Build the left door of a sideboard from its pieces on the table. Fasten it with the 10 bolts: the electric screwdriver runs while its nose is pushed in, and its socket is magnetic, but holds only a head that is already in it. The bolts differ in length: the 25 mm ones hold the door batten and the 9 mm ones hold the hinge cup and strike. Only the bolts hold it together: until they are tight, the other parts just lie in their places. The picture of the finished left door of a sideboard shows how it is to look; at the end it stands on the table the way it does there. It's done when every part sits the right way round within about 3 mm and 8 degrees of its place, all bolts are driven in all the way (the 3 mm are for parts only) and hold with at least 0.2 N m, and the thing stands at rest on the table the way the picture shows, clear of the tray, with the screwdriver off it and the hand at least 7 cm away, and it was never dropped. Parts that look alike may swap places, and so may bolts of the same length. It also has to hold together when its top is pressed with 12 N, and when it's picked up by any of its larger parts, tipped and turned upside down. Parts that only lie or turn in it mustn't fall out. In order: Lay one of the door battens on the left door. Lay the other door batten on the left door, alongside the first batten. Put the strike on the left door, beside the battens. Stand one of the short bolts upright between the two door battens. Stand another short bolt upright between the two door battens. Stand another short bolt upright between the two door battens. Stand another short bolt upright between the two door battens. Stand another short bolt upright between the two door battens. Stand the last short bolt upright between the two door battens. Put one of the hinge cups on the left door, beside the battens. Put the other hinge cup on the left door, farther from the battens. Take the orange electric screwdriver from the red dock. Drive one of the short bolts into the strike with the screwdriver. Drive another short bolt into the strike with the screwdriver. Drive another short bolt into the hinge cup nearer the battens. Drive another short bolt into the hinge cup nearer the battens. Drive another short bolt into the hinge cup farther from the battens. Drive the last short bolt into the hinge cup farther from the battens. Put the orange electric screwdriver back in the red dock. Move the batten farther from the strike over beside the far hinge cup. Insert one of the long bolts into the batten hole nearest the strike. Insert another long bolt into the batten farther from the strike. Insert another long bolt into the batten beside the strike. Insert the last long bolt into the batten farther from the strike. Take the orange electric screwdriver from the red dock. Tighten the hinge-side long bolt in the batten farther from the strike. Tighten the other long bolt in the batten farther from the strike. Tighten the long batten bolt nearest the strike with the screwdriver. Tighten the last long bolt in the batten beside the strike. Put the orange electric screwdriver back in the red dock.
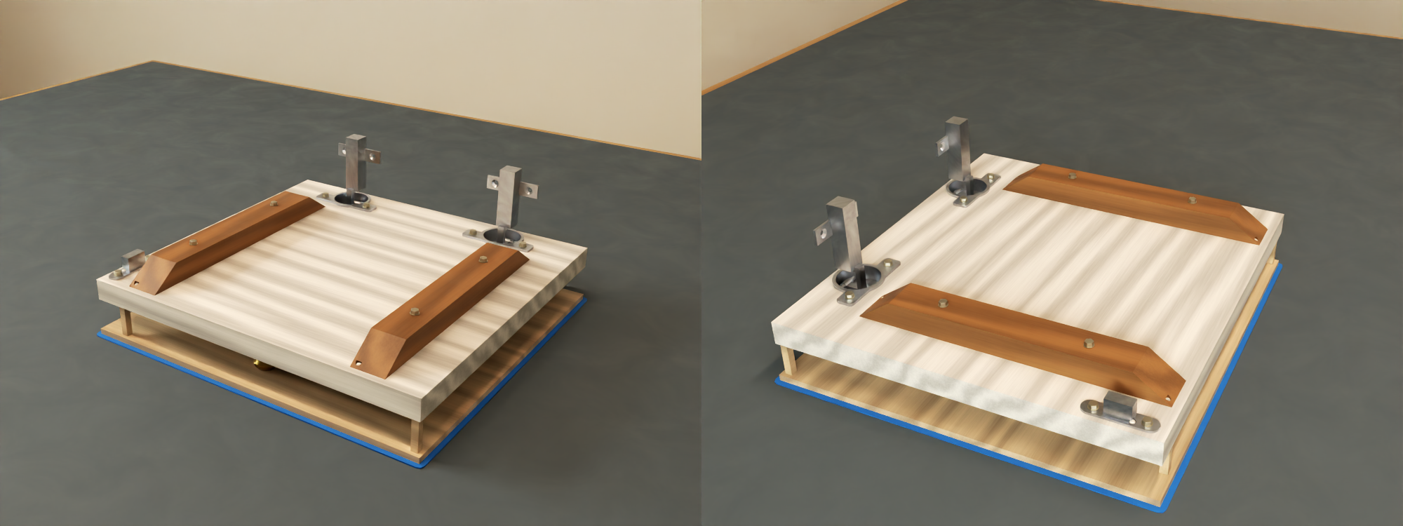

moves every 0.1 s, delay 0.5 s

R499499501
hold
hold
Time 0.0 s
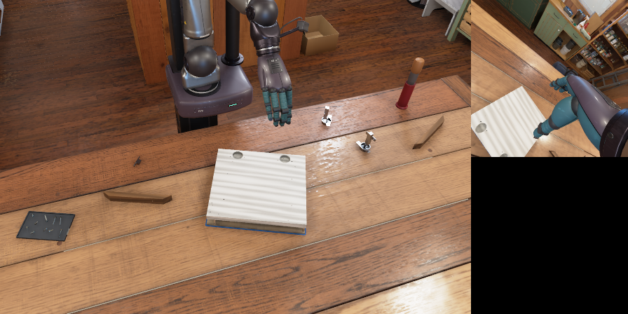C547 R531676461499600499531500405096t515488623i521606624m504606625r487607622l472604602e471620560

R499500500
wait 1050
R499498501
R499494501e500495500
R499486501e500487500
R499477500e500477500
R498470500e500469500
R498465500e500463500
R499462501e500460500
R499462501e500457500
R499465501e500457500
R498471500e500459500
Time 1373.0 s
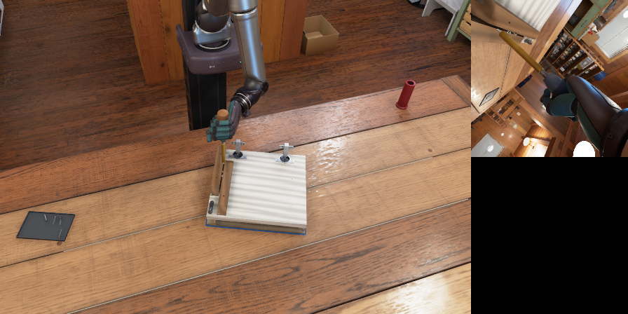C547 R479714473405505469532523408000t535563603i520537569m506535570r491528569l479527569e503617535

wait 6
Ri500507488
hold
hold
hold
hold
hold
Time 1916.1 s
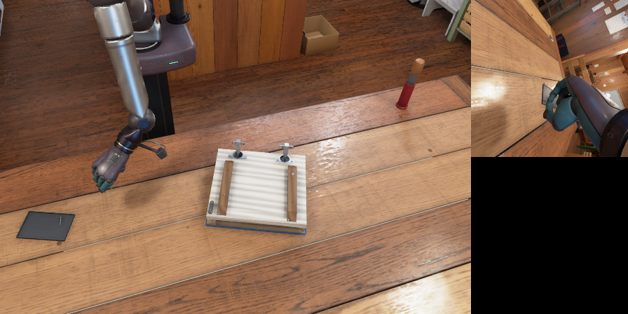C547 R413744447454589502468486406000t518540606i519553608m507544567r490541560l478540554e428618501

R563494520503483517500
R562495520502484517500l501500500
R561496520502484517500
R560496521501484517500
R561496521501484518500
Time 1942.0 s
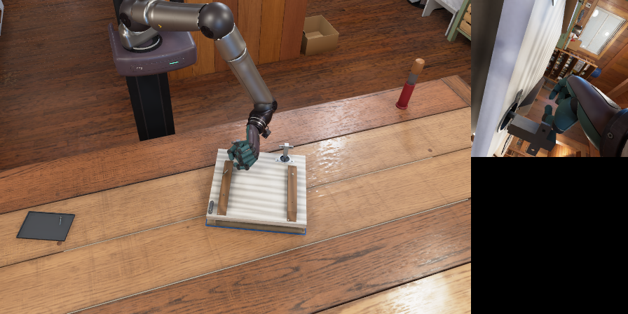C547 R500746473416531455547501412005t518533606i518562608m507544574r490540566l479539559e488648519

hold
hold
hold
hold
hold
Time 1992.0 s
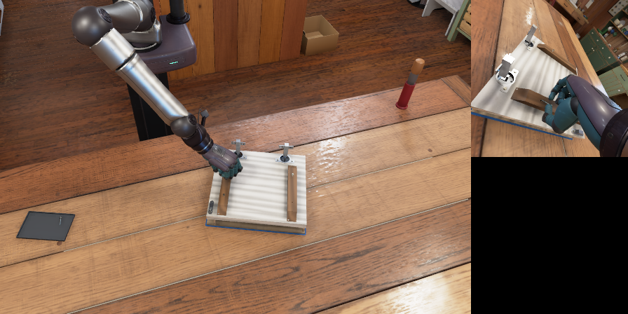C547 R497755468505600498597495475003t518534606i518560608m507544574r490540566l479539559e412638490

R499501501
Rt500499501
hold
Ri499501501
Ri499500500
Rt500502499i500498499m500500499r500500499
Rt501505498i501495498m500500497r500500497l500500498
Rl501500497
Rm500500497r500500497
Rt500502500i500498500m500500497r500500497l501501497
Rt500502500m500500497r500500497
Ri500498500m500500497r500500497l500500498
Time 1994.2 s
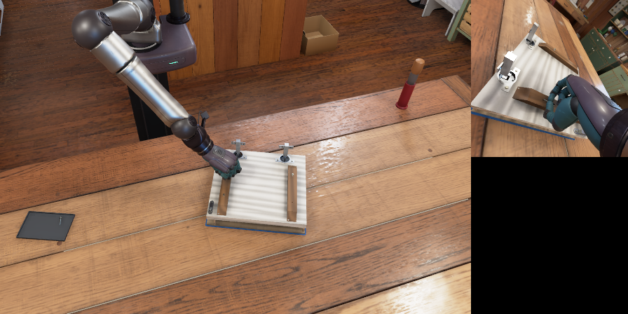C547 R497756468505600498597495475000t518541605i520554606m507544563r490542557l479541552e412639489

R499500500m500500502l500500501
R498498500
R499495500i500497499
R499492501t500503499m500500499r500500499l500500499
R500490501i501496499m500501498r500500498
R500490501t501504498i501496498r499501498l500501498
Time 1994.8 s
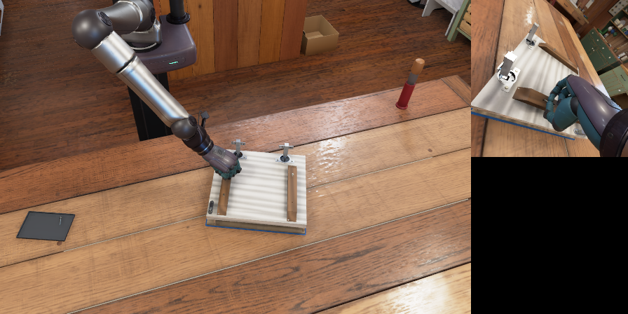C547 R497756468505600498597495476000t518541605i519554607m507544566r490542559l478541553e412639489

R500492501m500501498r499501498
Rt500505498
R499498501
hold
hold
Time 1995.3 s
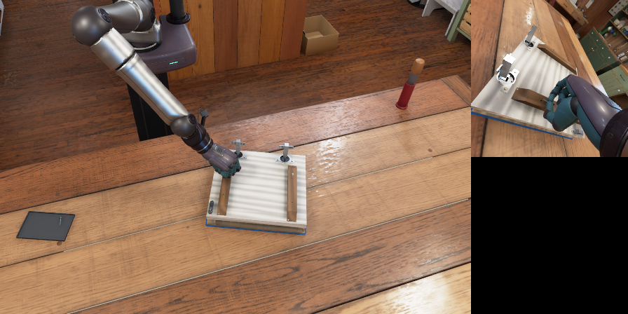C547 R497753468505600498597495475000t518540605i519553607m507545564r490543557l478541552e412636490

Rm500500499
hold
hold
hold
Rt501504498
hold
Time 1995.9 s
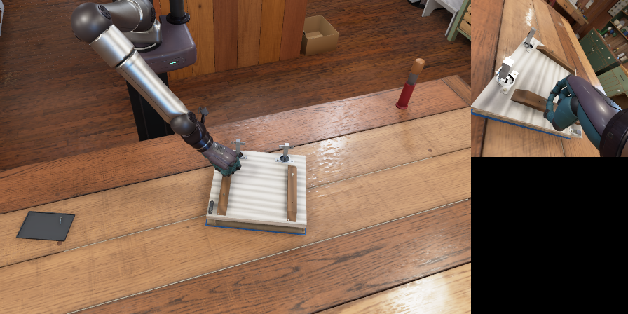C547 R497753468505600498597495476000t518541605i519554607m507545562r489543556l478542551e412635491

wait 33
R499497501t501503498
R500492500499499501500t501503499i500497499
R500488501497499502500t501502499m500499501
R501488502492498504500i500498499m500499502r500500501l501499501
R501491504487497506500m500499503r500499502
R502494505483495508500t500502499l501499502
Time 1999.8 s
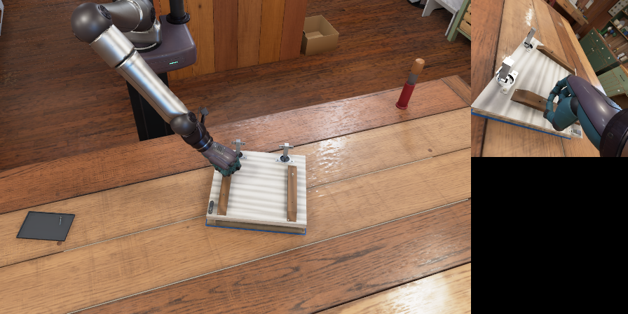C547 R497752468505600498597495476000t518541606i519554607m507545562r489543556l478542551e412635491

R502495505481494508500m500500502r500499502
R502496505479493508500
R501497505479493507500m500500502l500500501
R501497505479492506500r500500501
R501497505479491505500
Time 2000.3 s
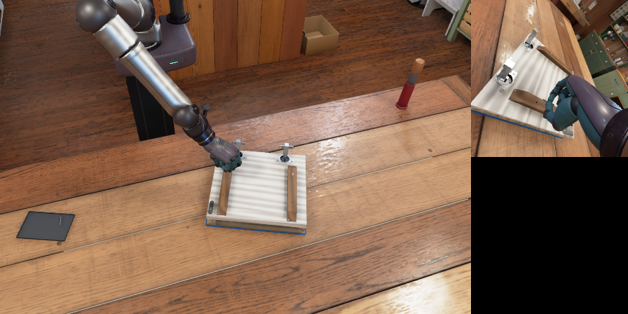C547 R497748468498598482598499481000t519541606i519554607m507544565r490542558l479541553e418628494

R501498505480490504500t500501499l500500501e509504498
R500498505480489503500i500499499
R499498505481488502500
R499498504481487501500
R499499504482487500500
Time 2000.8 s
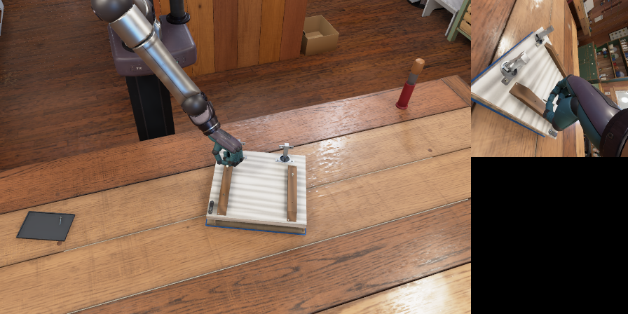C547 R498747469493587452600503492000t519541606i519554607m507544567r490542560l479541554e427624497

R499499504482486500500
R499499504483485499500
R498499503484484498500
R497499503485483497500
R497499503486482496500
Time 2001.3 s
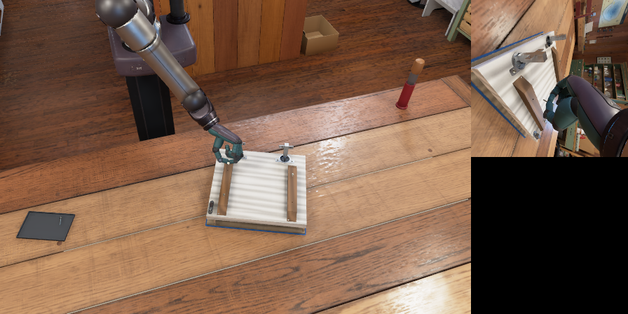C547 R498745470503570429599505509000t519541606i519554607m507544567r490542560l478541555e428627494

R498499503488481496500e474518492
R498499502489480496500
R497499501490480495500
R497499501491479495500
R497499501493479495500
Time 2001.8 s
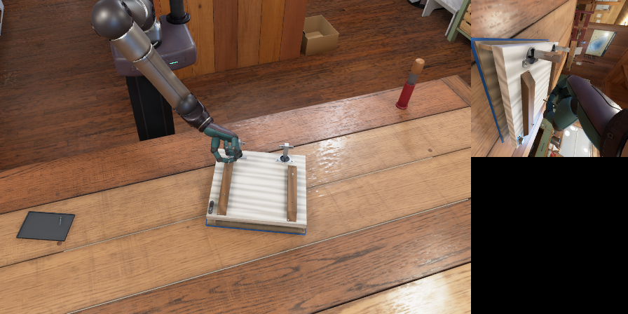C547 R499745471525552418594506532000t519541606i519554607m507544567r490542560l478541555e423634491

R498498501494478495500
R498499501495478495500
R497500500497478495500
R497500500498479496500
R498500500499480496500
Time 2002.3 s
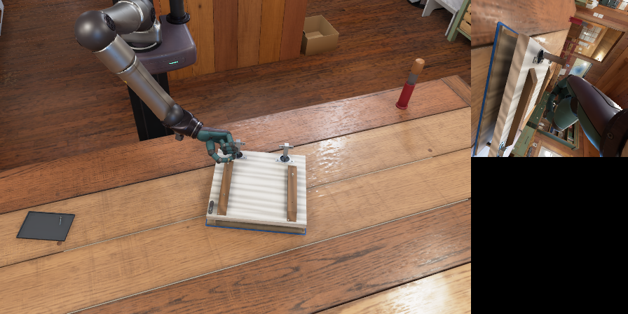C547 R499744471552538424581506559000t519541605i519554607m507544567r490542560l478541555e412640489

R499501501500483497500
R499504501501488498500
R500509501501493499500e504511496
R500513501
R500514501
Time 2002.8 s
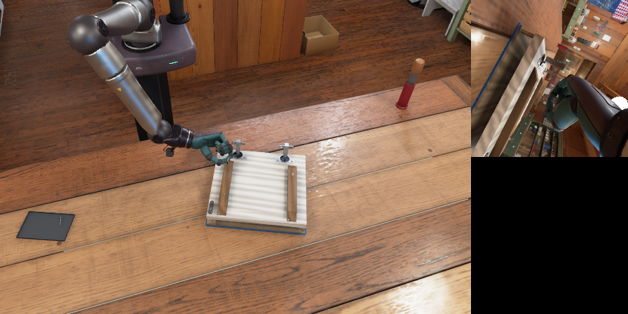C547 R499743472576531443559504580000t519541605i519554607m507544567r490542560l478541555e409642488

R500512501
R499508501
hold
hold
hold
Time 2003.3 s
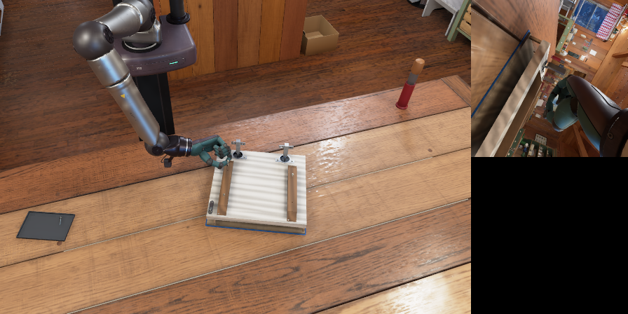C547 R499748472581531450552502585000t519541605i519554607m507544567r490542560l478541555e412647486

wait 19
Rt499501500
hold
hold
hold
Ri500498499
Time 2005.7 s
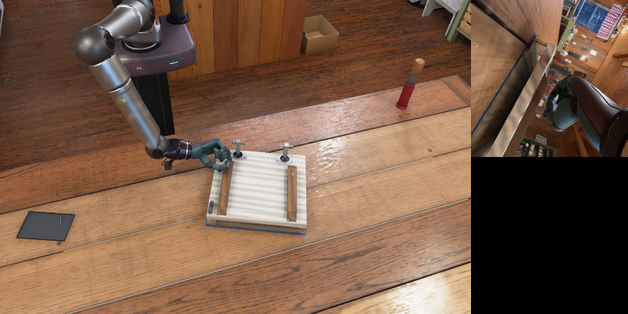C547 R499750472581531449552502585000t519541605i519554607m507544567r490542560l478541555e412649486

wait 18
Rt501502499
hold
hold
hold
hold
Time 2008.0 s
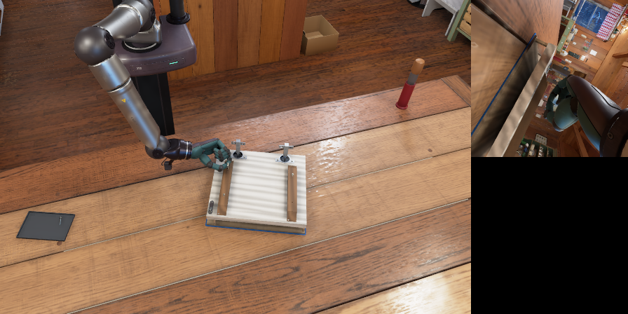C547 R499750472581531449552502585000t518541606i519554607m507544567r490542560l478541555e412649486

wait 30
Ri500499500
hold
hold
Ri500498499
hold
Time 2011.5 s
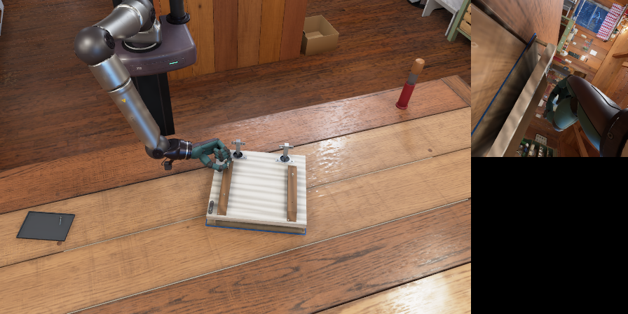C547 R499750472581531449552502585000t518541606i519554607m507544567r490542560l478541555e412649486

Rt500502499
hold
hold
hold
hold
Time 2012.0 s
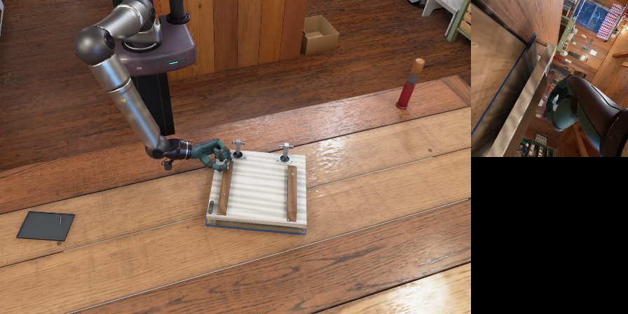C547 R499750472581531449552502585000t518541606i519554608m507544567r490542560l478541555e412649486

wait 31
R500500500
R500501499
hold
R499501499
hold
hold
hold
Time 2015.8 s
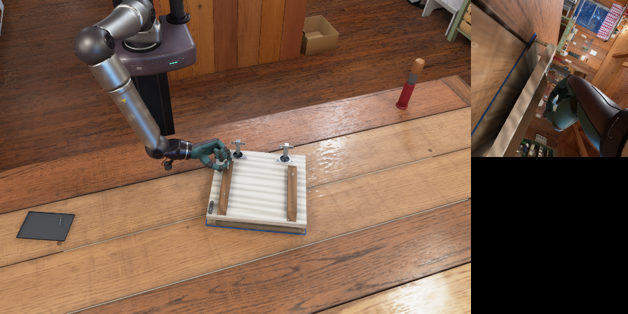C547 R499750472581531449552502585000t518541606i519554608m507544567r490542560l478541555e412649486

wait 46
R500500501
hold
R499500502
hold
hold
hold
hold
hold
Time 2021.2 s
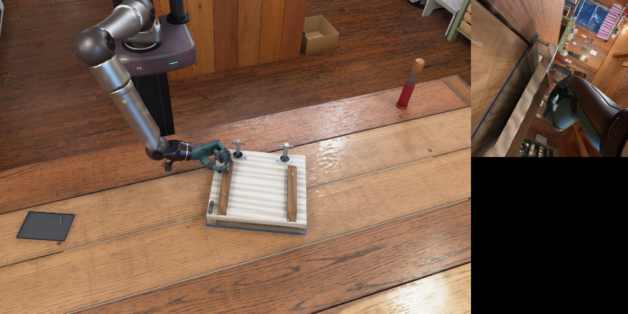C547 R499750471581531449552502585000t518541606i519554608m507544567r490542560l478541555e412650486

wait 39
Rt500501499
hold
hold
hold
hold
Rt500502499
R500500501
R500501501
R500502501
hold
R500501501
hold
hold
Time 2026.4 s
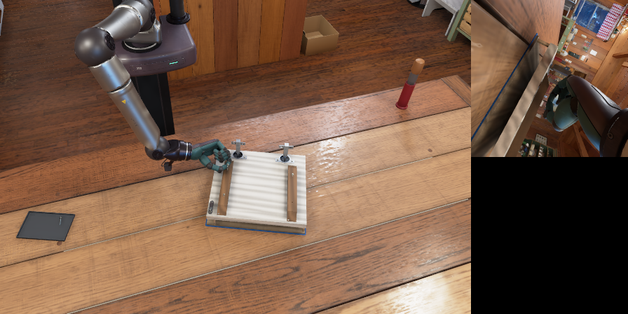C547 R499751472581531449552502585000t518541606i519553607m507544567r490542560l478541555e412650486

hold
R499499501
hold
R499498500
R499499500
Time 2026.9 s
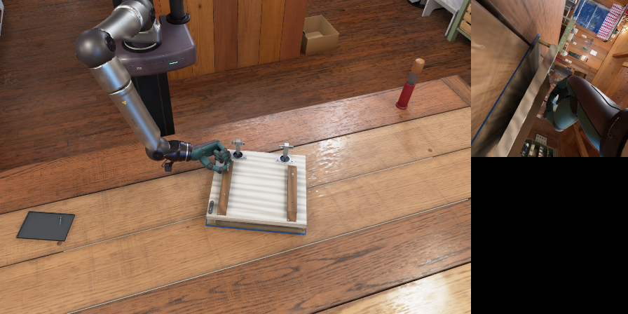C547 R499751472581531449552502585000t518541606i519553607m507544567r490542560l478541555e412650485

R499500500
R499501501
hold
hold
hold
